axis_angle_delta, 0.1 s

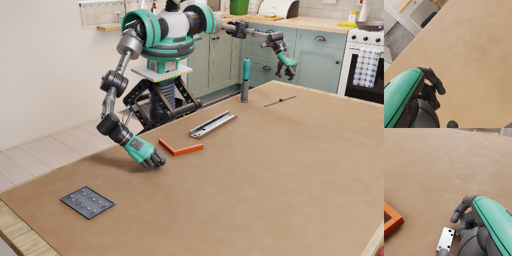R 485 -531 14, -2 54 -84, 100 2 -1, 28, tips 16 17 107, 16 77 107, 6 43 74, -10 40 66, -21 39 60. L 518 333 142, 0 0 -100, -97 25 0, 29, tips 16 -17 107, 16 -77 108, 7 -44 74, -10 -40 66, -21 -39 60. Base. Camera 1334 -1307 658, -60 69 -41, 75 66 1

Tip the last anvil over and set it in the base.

right position: -0.1 0.0 -0.6; rotation: -0.57 -0.47 -0.67 0.6; thumb: 0.0 0.0 0.0; index: 0.0 0.0 0.0; middle: 0.0 0.0 0.0; ring: 0.0 0.0 0.0; little: 0.0 0.0 0.0
left position: 0.0 0.0 0.0; gripper: 2.9; thumb: 0.0 0.0 0.0; index: 0.0 0.1 0.0; middle: 0.0 0.0 0.0; ring: 0.0 0.0 0.0; little: 0.0 0.0 0.0
base: 0.0 0.0 0.0
